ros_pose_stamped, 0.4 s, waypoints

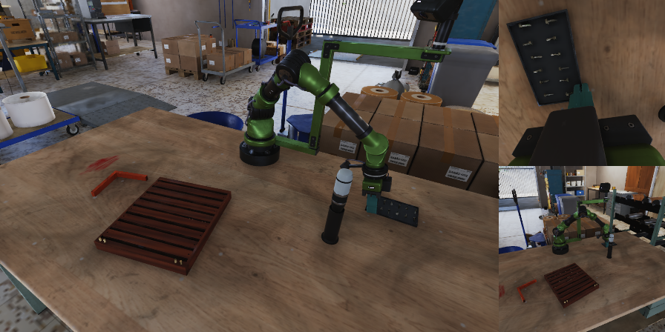R 125 471 17, 0 19 -98, 100 1 0, 3. Camera 871 459 586, -72 -42 -54, -51 86 1
pose: {position: {x: 0.1254, y: 0.4715, z: 0.0175}, orientation: {x: -0.702, y: -0.706, z: -0.065, w: 0.067}}
gripper: {position: 0.0027}

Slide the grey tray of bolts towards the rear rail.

pose: {position: {x: 0.1695, y: 0.3153, z: 0.0166}, orientation: {x: -0.782, y: -0.617, z: -0.068, w: 0.053}}
gripper: {position: 0.0067}
